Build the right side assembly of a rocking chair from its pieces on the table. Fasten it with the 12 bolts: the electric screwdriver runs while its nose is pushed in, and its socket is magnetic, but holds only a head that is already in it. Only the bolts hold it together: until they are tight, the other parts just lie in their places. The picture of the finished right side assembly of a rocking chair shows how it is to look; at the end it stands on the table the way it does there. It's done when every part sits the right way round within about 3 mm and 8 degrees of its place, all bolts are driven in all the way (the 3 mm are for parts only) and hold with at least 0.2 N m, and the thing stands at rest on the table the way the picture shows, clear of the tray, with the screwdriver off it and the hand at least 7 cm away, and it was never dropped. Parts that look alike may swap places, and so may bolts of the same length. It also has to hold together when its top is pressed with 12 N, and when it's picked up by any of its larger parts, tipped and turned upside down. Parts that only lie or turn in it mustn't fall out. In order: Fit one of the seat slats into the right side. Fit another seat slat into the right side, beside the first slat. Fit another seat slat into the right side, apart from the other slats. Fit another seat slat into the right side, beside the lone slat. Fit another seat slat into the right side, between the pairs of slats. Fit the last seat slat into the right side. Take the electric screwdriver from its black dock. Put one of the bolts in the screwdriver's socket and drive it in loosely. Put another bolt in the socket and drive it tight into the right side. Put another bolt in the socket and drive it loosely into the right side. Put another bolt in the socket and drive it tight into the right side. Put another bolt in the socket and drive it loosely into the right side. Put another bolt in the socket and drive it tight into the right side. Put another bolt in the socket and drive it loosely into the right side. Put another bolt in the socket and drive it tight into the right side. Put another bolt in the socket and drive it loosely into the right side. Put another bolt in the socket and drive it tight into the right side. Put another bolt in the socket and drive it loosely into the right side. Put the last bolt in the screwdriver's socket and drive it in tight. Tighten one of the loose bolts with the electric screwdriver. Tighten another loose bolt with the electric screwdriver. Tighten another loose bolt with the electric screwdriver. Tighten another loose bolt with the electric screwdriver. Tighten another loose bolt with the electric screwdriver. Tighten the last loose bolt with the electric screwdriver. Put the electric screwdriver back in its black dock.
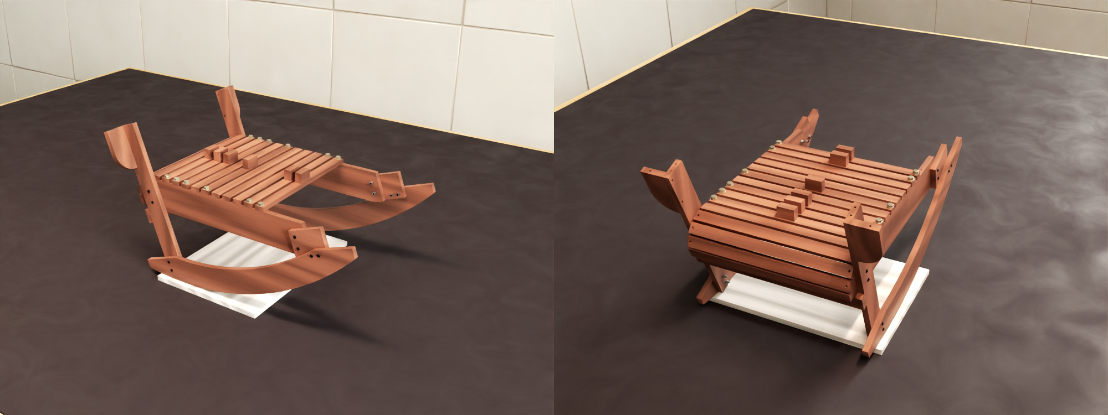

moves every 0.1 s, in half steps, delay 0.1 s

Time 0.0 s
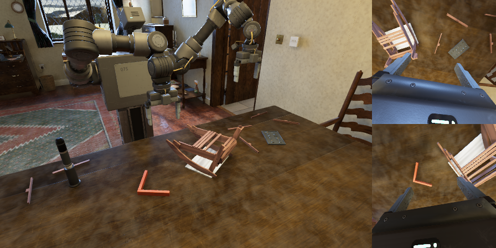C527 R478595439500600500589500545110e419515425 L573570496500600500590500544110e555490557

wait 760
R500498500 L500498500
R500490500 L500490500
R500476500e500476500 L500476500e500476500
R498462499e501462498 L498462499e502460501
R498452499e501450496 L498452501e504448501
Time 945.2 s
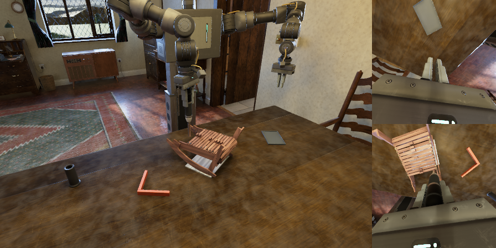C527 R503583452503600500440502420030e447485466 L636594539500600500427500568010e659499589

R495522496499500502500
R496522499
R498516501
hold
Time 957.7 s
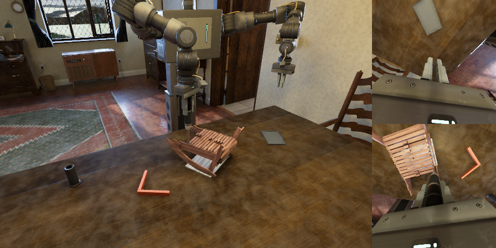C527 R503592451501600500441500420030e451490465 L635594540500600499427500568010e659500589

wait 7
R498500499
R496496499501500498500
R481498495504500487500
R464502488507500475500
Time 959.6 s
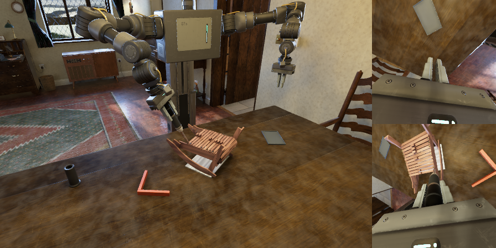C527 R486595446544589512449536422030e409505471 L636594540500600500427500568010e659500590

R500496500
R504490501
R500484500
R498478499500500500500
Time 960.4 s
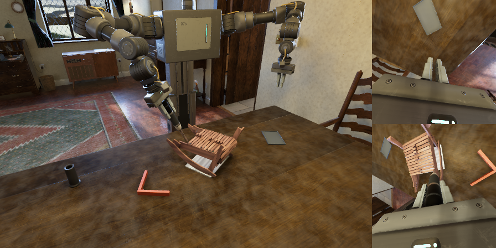C527 R485591446542590512448535422030e411502470 L635594539500600500427500568010e659500589

R559478512490500535500
R558486514490500535500
R555490511489500532500
R549496510489500530500
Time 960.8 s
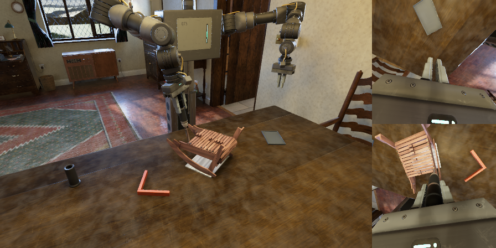C527 R498587448516599504441513420030e433493465 L636594540500600500427500568010e659500590

R536504506494500521500
R520512503497500510500
hold
R498502499
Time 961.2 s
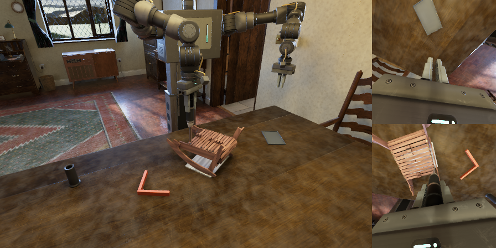C527 R505588449501600499440500420030e451491465 L636594540500600500427500568010e659500589

hold
hold
hold
hold
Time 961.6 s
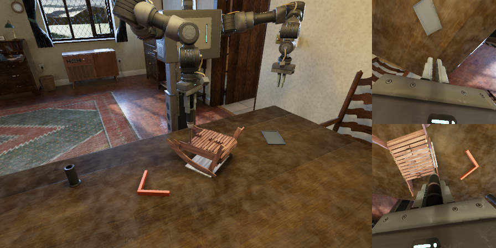C527 R505588449501600499440500420030e451491465 L635594539500600500427500568010e659500589

hold
hold
hold
hold
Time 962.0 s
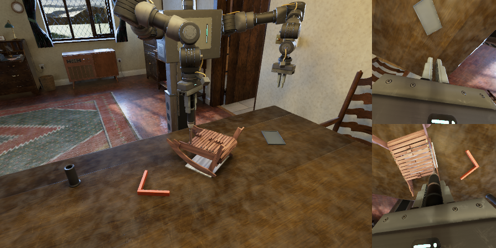C527 R505588449501600499440500420030e452491465 L636594539500600500427500568010e659500590

hold
hold
hold
hold
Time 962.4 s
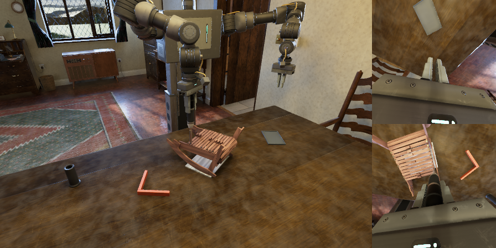C527 R505588449501600499440500420030e451491465 L636594540500600500427500568010e659500590

hold
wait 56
R499498502
R501500502
R501502502
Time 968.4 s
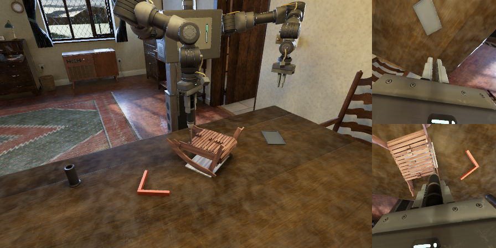C527 R505588449501600499440500420030e451491465 L635594539500600500427500568010e659500590

R502502501
R500502500
R498502501
hold
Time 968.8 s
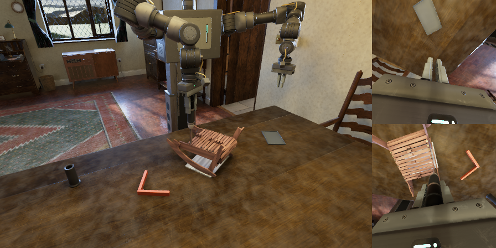C527 R506589449501600499440500420030e452492464 L636594539500600500427500568010e659500590

R499500502
R502500501
R500500500
R500502500
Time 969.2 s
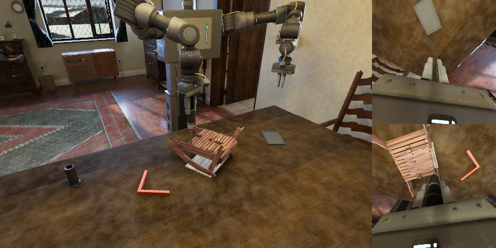C527 R505590449501600499440500420030e452492464 L635594540500600500427500568010e659500590

R499504502
R499506502
R500510500
R500506500
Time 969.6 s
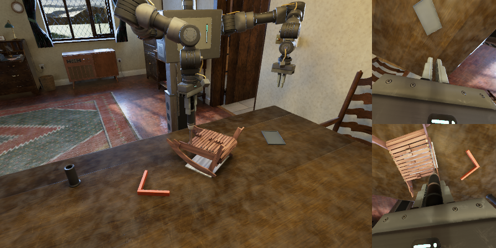C527 R506590449501600499440500420030e452493464 L635594540500600500427500568010e659500590

R500506500
R500506500
hold
R498508499
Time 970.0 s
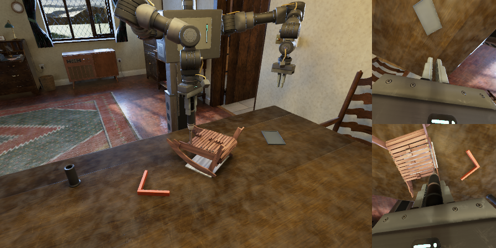C527 R506591449501600499440500420030e452493464 L635594540500600499427500568010e659500589

hold
hold
hold
R500508500
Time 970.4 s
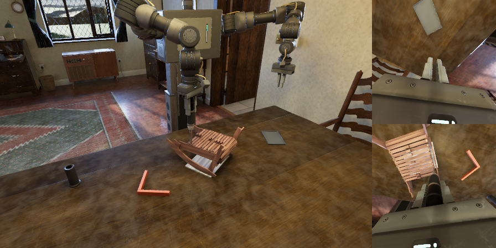C527 R505591449501600499440500420030e452493464 L635594540500600499427500568010e659500589

hold
hold
hold
hold
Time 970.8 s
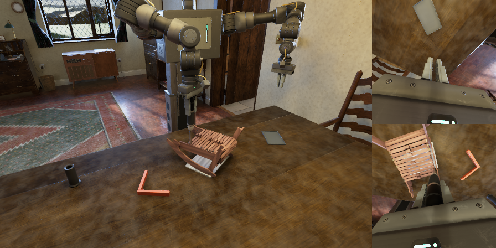C527 R506591449501600499440500420030e452493464 L635594540500600499427500568010e659500590

hold
hold
hold
hold
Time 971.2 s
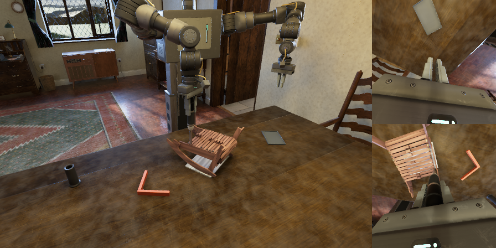C527 R506591449501600499440500420030e452494464 L635594540500600499427500568010e659500590

R500508500
hold
hold
hold
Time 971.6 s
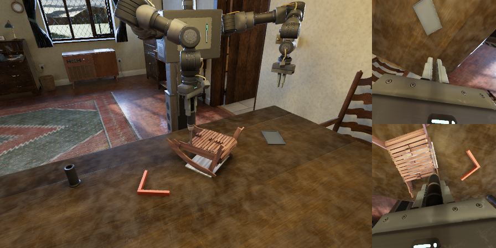C527 R506591449501600499440500420030e452494464 L635594540500600499427500568010e659500590

hold
hold
hold
hold
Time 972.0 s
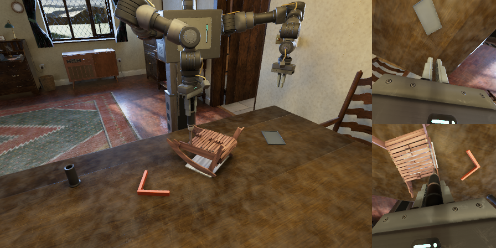C527 R506591449501600499440500420030e452494464 L635594540500600499427500568010e659500590

R500508500
hold
hold
hold
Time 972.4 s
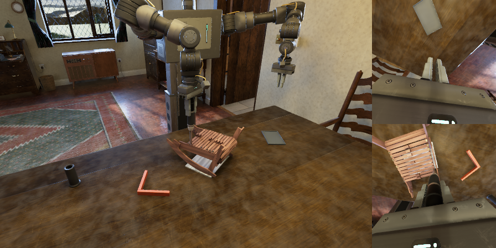C527 R506592449501600499440500420030e453494464 L635594540500600499427500568010e659500590

hold
hold
hold
hold
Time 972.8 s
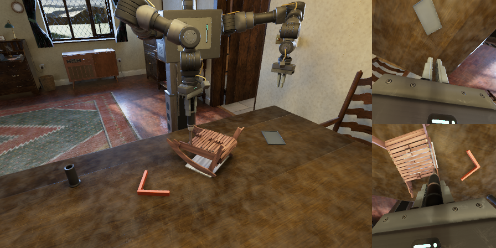C527 R506592449501600499441500420030e453494464 L635594540500600499427500568010e659500590

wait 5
R500504500
R500500500
R494496498501500496500
R477498494504500485500
R461502489509500474500
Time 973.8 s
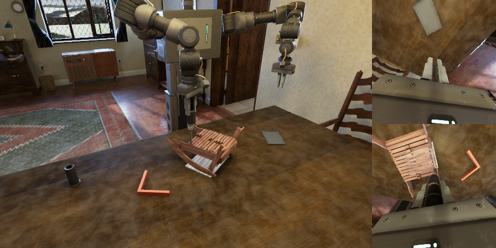C527 R505591449503600500441501420030e452493464 L636594540500600500427500568010e659500590

R452504486512500466500
R452508486510500465500e387526510
R455510490509500467500
R459514491511500470500
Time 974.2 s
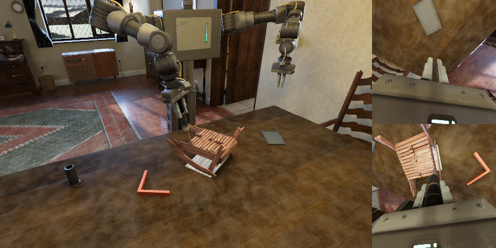C527 R497592447524597506443519420030e429498465 L635594539500600500427500568010e659499589

R461516489510500472500
R466516488509500474500
R479510494
R492502498501500496500
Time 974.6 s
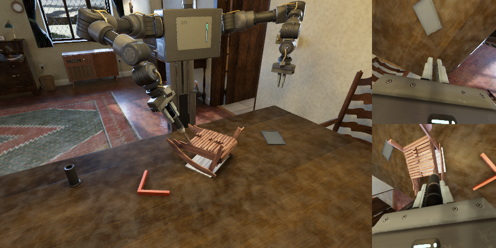C527 R488595444546588513449538422030e411506469 L635594540500600500427500568010e659499589

R502496501
R502490501
R500482500
R500474500499500502500
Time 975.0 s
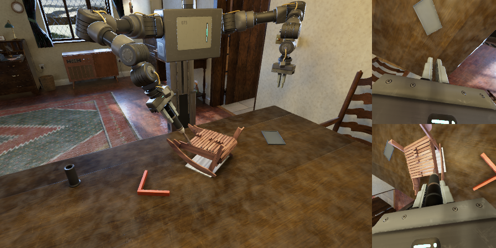C527 R488595444546588513449537422030e410506470 L636594540500600500427500568010e659499589

R517470499497500510500
R542470499494500521500
R565472497492500529500
R578476495491500533500
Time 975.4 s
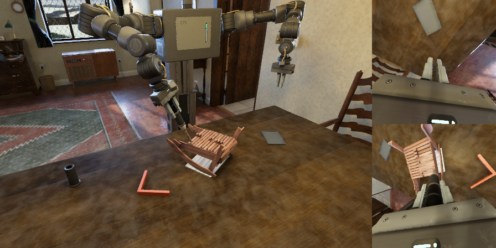C527 R492589444537592510446530421030e416502468 L635594539500600500427500568010e659499589

R581482492488500534500
R581490492488500534500e658462492
R577496492488500534500
R570498495489500530500
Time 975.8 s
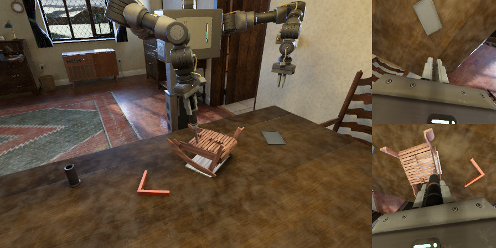C527 R507587442516599504441513420030e444494464 L636594539500600500427500568010e659499589

R548504499493500519500
R523510500498500508500
R502508499
hold
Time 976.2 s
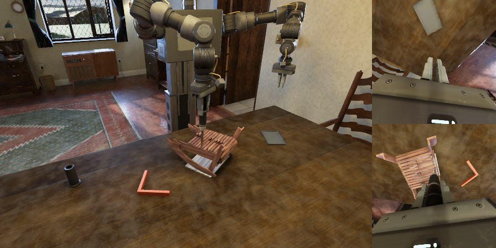C527 R518588441501600500440500420030e465492466 L636594540500600500427500568010e659499589

hold
hold
hold
hold
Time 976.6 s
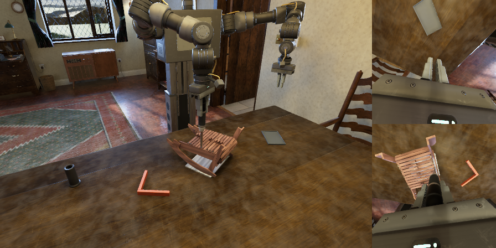C527 R517588441501600500440501420030e465493466 L635594539500600500427500568010e659499589

hold
hold
hold
hold
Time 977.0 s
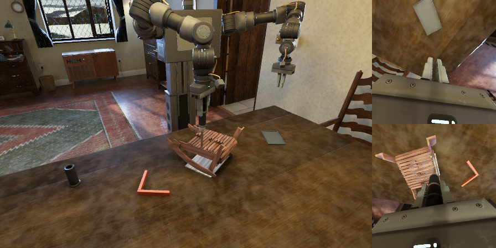C527 R517588441501600500440501420030e465493466 L635594539500600500427500568010e659499589

hold
hold
hold
hold
hold
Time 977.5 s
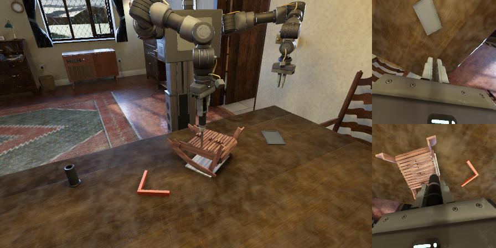C527 R517588441501600500440501420030e465493466 L636594540500600500427500568010e659499589

hold
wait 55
R500500500
R500502500
R500502500
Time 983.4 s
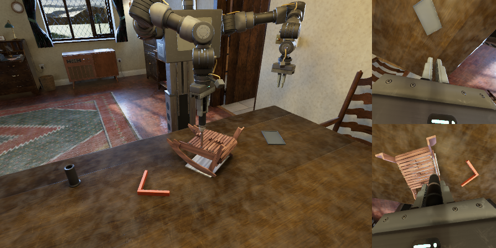C527 R517588441501600500440501420030e465493466 L636594540500600500427500568010e659499589

R500500500
R500500500
R499502502
R499502502
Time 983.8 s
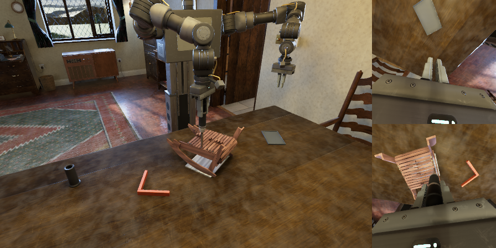C527 R517589441501600500440501420030e466494466 L636594539500600500427500568010e659499589

R499502502
hold
R500504500
hold
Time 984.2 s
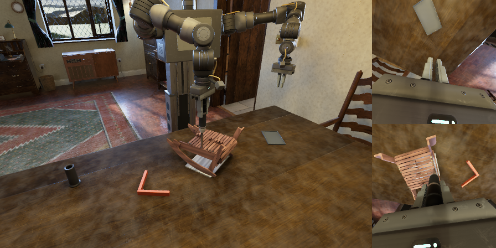C527 R517590441501600499440500420030e466494466 L635594540500600500427500568010e659499589

R500506500
R500508500
R500510500500500500500
R498510499
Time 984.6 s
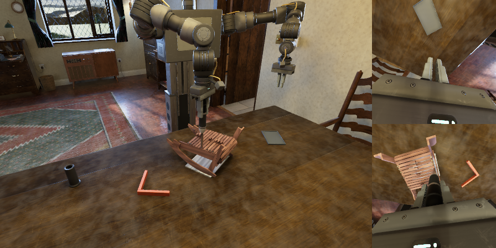C527 R518590441501600499440500420030e466494466 L635594540500600499427500568010e659499589

hold
hold
R500508500
hold
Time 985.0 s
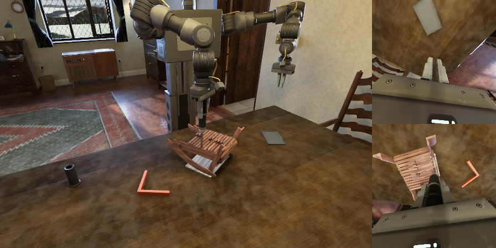C527 R517591441501600499440500420030e466495466 L635594540500600500427500568010e659500589

R498506501
R498506501
hold
hold
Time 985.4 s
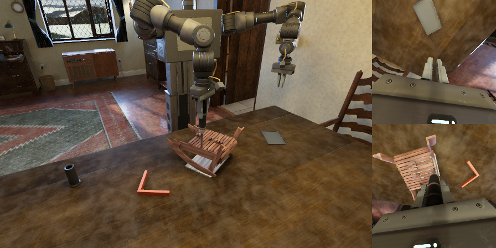C527 R517591441501600499440500420030e466495465 L636594540500600499427500568010e659500589

R500506500
hold
hold
hold
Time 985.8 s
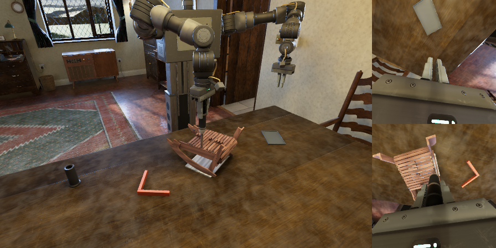C527 R517591441501600499440500420030e466495466 L635594540500600500427500568010e659500589

R498508499
hold
hold
R500508500
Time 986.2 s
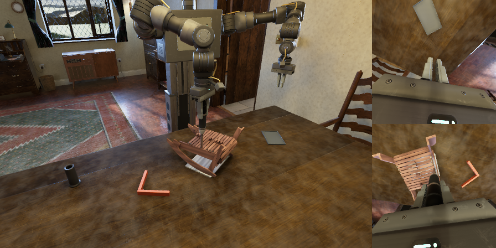C527 R517591441501600499440500420030e466495465 L635594540500600499427500568010e659499589

hold
hold
R500508500
hold
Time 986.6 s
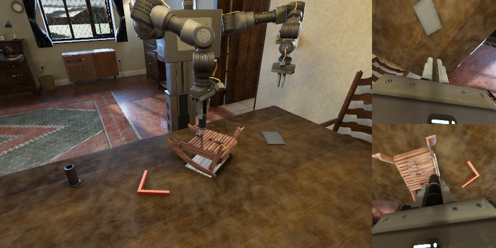C527 R517591441501600499440500420030e466495466 L635594540500600499427500568010e659499589

hold
hold
R500508500
hold
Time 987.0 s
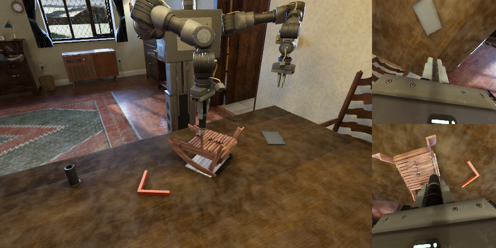C527 R518591441501600499440500420030e467495466 L635594540500600499427500568010e659500589

hold
hold
hold
hold
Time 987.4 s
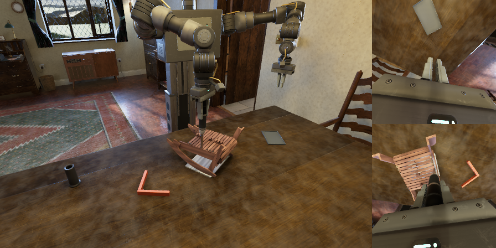C527 R518591441501600499440500420030e467495466 L635594540500600499427500568010e659499589

R500508500
hold
hold
hold
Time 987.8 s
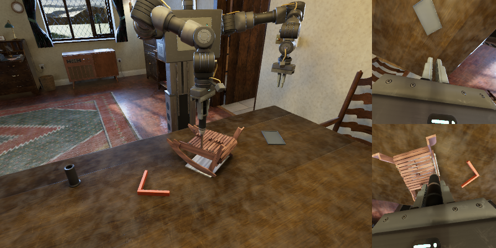C527 R518592441501600499441500419030e467495466 L635594540500600499427500568010e659499589

hold
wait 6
R500504500
R500500500
R492498498502500494500
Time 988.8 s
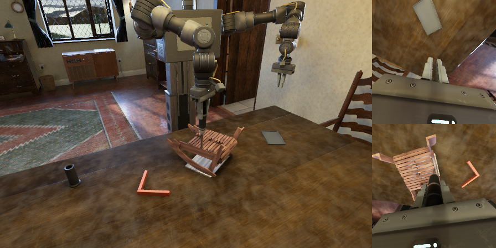C527 R518591441501600499440500420030e467495466 L635594540500600499427500568010e659499589

R477500494505500483500
R460504489508500471500
R452506486510500465500
R452506486510500465500
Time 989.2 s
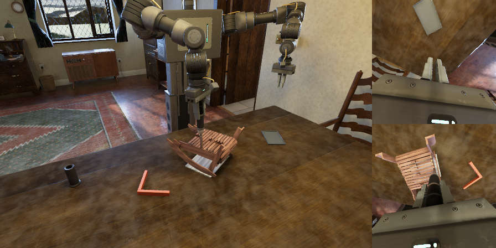C527 R514591440511599502441508420030e455496464 L636594540500600499427500568010e659500589

R456510488511500468500
R460512489511500470500
R459514491510500472500
R465512492507500475500
